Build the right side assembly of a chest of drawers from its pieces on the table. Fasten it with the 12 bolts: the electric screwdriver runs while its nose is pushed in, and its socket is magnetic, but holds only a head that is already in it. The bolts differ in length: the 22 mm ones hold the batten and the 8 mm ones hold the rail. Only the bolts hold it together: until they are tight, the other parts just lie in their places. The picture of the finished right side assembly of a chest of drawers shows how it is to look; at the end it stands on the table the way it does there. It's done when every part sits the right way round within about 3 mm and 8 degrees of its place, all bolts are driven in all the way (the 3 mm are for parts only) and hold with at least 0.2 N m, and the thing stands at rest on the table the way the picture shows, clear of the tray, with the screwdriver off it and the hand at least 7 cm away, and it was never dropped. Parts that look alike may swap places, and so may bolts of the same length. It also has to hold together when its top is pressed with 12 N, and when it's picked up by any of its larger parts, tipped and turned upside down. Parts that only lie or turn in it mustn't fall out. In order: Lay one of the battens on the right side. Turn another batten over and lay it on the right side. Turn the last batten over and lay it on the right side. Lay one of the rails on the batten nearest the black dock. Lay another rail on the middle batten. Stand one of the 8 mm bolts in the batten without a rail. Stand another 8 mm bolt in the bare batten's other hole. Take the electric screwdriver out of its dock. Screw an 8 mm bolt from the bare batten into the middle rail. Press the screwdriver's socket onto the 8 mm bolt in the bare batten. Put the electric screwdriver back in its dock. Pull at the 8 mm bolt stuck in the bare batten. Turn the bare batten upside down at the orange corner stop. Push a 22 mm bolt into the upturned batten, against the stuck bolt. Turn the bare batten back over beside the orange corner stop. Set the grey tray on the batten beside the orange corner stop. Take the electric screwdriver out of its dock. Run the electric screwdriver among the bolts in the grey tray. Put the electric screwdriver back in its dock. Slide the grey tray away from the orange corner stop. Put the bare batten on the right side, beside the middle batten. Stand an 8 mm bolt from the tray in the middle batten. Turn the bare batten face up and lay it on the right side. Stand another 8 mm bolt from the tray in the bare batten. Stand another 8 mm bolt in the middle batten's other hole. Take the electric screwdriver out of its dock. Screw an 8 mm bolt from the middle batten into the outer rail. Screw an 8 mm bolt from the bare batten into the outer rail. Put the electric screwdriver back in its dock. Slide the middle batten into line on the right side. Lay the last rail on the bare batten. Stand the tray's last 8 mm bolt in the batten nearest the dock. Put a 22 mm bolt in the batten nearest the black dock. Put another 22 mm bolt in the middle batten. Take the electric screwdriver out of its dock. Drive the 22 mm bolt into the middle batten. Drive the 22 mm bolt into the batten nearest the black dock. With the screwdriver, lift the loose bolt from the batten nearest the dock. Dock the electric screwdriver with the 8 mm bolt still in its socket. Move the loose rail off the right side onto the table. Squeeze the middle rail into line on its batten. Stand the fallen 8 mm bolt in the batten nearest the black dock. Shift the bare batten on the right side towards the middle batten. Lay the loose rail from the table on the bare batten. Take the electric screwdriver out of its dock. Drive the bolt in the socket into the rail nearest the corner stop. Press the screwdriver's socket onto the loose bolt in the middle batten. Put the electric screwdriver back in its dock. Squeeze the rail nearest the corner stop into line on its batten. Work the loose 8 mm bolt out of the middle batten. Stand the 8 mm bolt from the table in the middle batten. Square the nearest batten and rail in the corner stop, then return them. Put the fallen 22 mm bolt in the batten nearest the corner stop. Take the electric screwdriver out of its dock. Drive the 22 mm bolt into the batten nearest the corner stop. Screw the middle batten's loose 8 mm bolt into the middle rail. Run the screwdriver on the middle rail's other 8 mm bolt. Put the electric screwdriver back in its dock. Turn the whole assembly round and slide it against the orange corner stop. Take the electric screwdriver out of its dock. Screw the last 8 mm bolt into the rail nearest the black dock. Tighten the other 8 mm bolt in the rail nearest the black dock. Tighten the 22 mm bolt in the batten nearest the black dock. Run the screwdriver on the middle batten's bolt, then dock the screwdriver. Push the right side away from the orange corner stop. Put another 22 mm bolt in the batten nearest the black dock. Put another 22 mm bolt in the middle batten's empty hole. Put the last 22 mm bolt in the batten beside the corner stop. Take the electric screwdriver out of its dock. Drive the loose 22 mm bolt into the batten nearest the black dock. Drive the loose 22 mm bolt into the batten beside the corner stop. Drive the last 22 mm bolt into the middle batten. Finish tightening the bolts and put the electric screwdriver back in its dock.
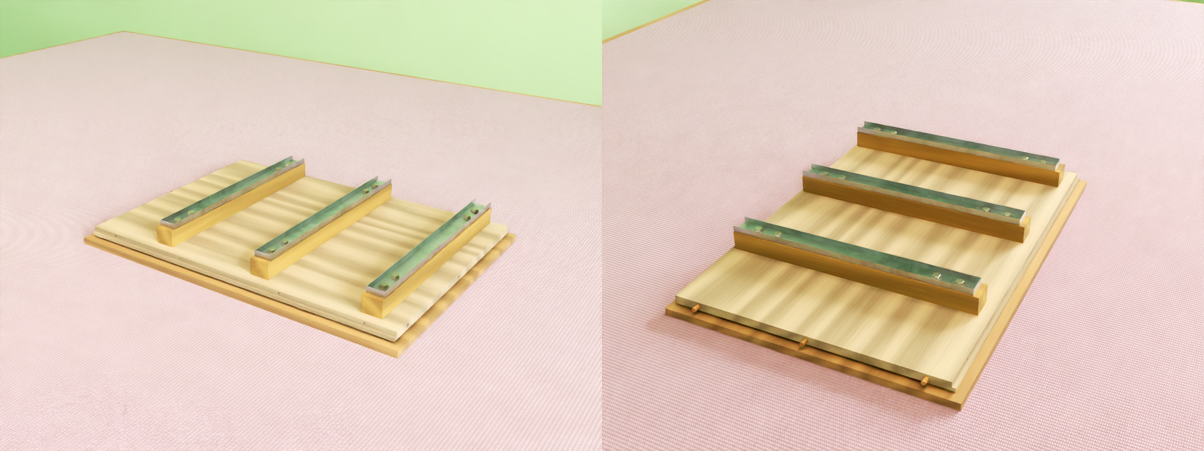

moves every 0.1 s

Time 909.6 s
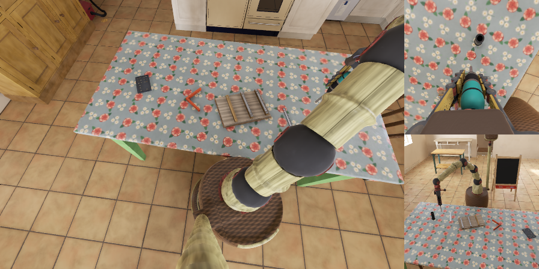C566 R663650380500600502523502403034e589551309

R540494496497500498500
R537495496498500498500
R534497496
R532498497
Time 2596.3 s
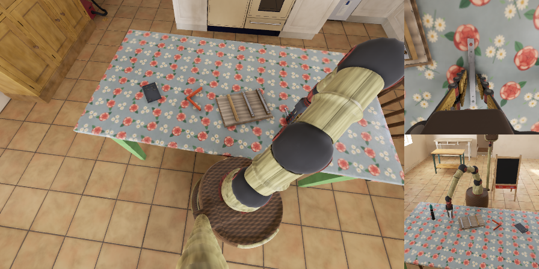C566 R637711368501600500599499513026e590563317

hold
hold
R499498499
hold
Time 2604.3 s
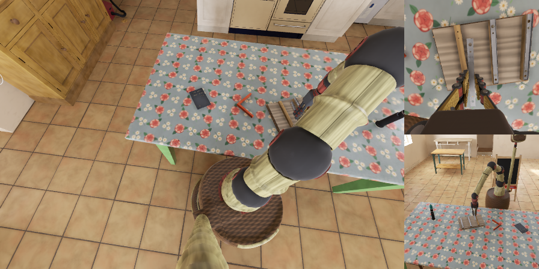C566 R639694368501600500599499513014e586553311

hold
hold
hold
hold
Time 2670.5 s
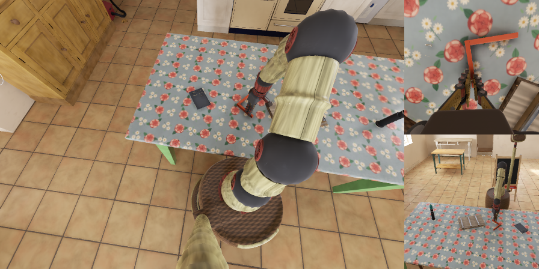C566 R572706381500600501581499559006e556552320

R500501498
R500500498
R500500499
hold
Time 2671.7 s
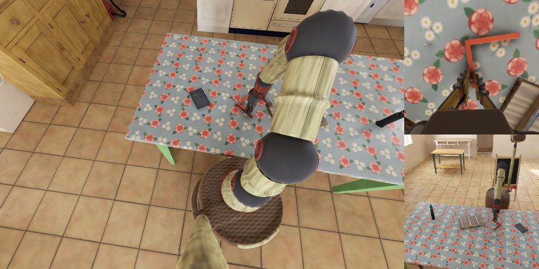C566 R573706381500600501580499560012e557552320

R499496499499500499500
R499494499496500497500
R500493499493499494500
R500493500488498490500
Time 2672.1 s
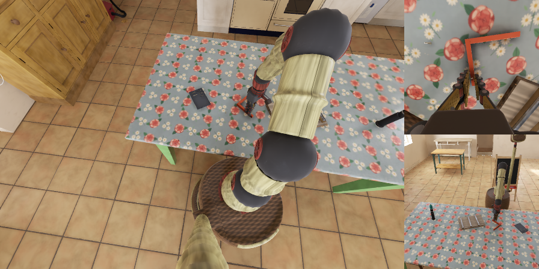C566 R573704381506600493580499560012e555552322

R499495500483497487500
R498497500480496484500
R499497500478496482500
R499497499478497481500
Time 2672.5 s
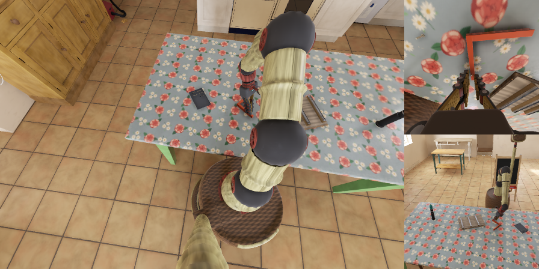C566 R572704381530589466576499565012e548560334

R498498499478497480500
R498500499478497480500
R498502499478498480500
R498503499478499480500
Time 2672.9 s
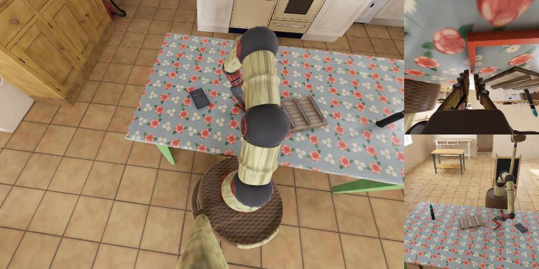C566 R572704381550567445574499567012e539578350

R498504500479499481500
R499504500481499483500
R500503499485500486500
R499501498490500490500
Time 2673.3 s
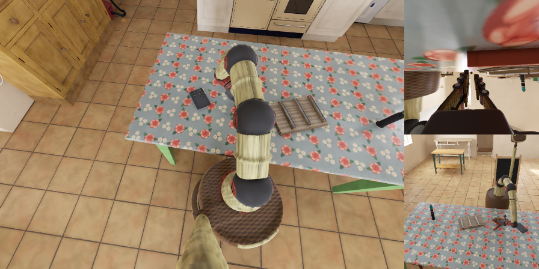C567 R572706380564534431574499567012e534599361

R500500499494499494500
hold
hold
hold
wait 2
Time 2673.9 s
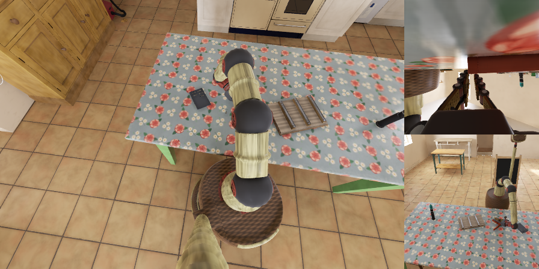C567 R572706381566529430573499568012e532604363

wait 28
R499499499
R499500499
R499501498
R500502498
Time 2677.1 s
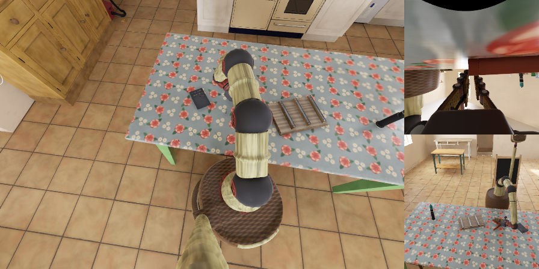C567 R572707381566529430573499568012e532605363

R500502498
hold
hold
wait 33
R500499500
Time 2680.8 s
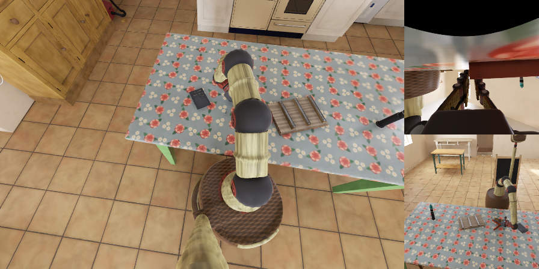C567 R572708381566529430573499568012e532605364

hold
hold
hold
R499499500500500500500
hold
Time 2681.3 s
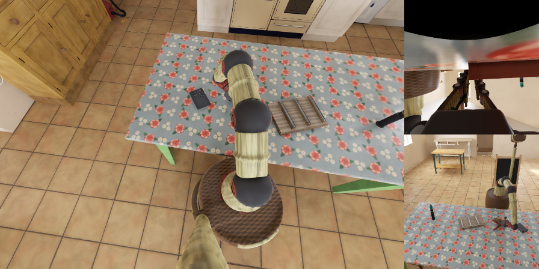C566 R572708381566528430573499568012e532606364

hold
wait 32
R500498500500500500494
hold
hold
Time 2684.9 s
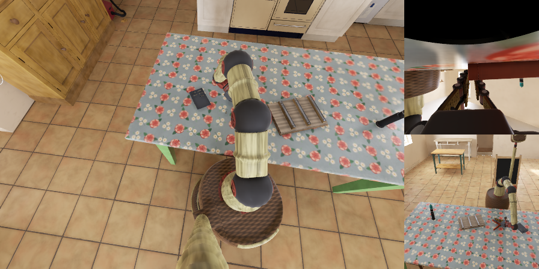C567 R572708381566528430573499568011e532606364

hold
hold
hold
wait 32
R500496499
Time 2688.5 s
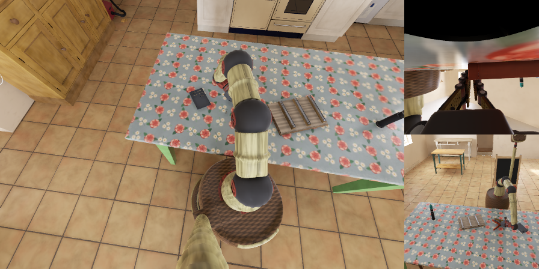C567 R572708381565528430573499568005e532606364

R500493499
R500488499
R501484498
R501478498
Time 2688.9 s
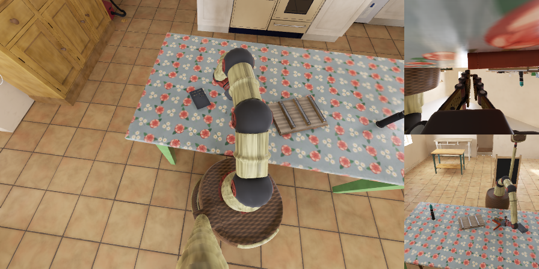C567 R572705381565528430573499568005e533603363

R502474499501500501500
R507474502502501502500
R515477504504503503500
R526484506507504506500
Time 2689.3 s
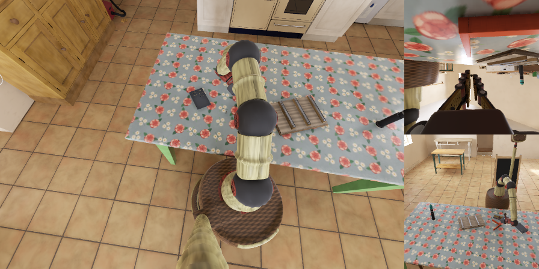C567 R575694382564532430574499567005e536593360

R535490507510505508500
R544494509512506510500
R549496512514507511500
R552497513515507511500
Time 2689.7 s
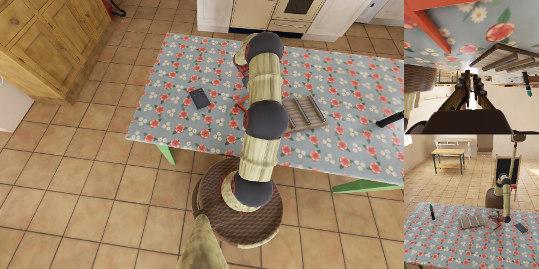C567 R593692387551552432580499560005e550585356

R551498512515507510500
R550498512516507509500
R550497511517507509500
R550498511517507509500
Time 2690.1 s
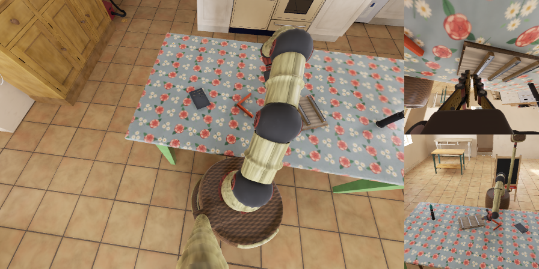C567 R614692392535573441587499550005e567580351

R550498512517507508500
R550499512517507508500
R551498511518506507500
R551498510518506507500
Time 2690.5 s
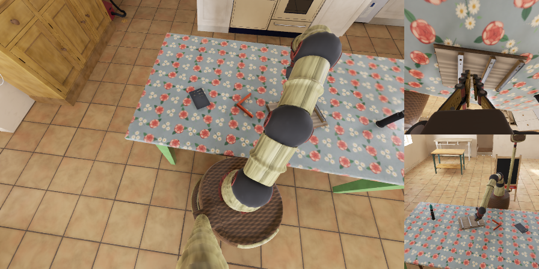C567 R636692398519589458591499540005e582578345

R550498509518507506500
R551500509518507506500
R551500510518507505500
R547501510517507505500
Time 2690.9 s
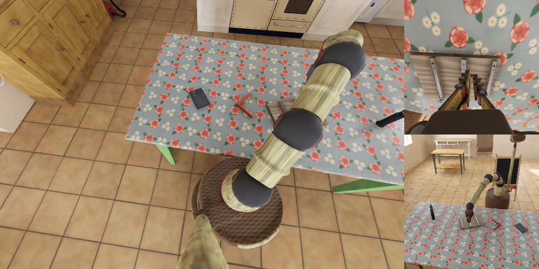C566 R656692402508597478595499532005e596581339

R541504509516506504500
R532509507513504502500
R521512505509503501500
R510513503505502501500
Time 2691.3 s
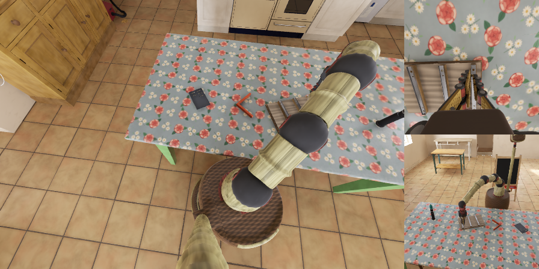C566 R673695407501600498597499523005e606587335

R503512501
R499509500
R498505499
R498502499501500499500
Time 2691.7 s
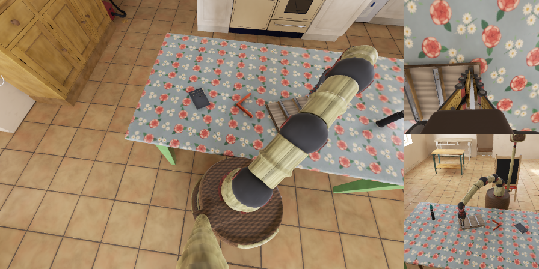C566 R674700407501600500597499522005e607590335

hold
hold
hold
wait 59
R499499498
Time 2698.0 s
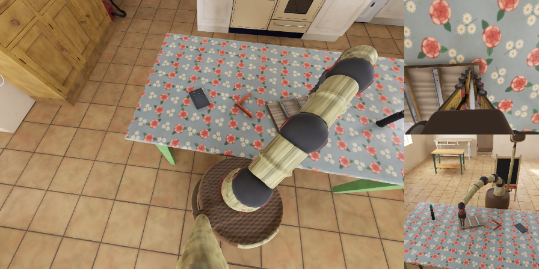C566 R674700407501600501597498522005e607590335

R499500498
R499502499
R499502499
R499502499
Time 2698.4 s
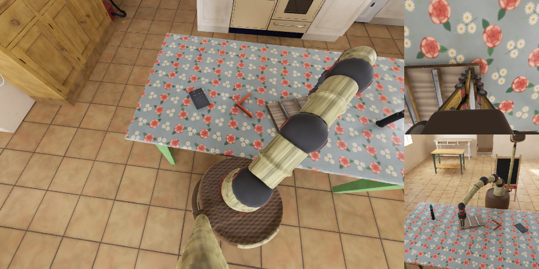C566 R674702407501600500597499522005e607590336

R500500499
R500500499
hold
R499499498
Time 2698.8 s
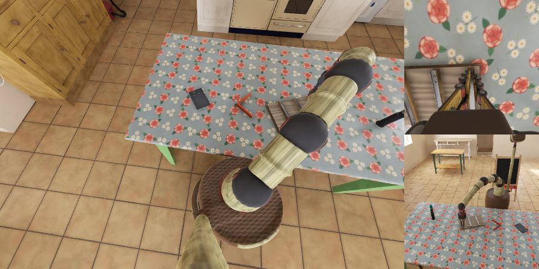C566 R674703407501600501597499522005e607591336

hold
hold
hold
hold
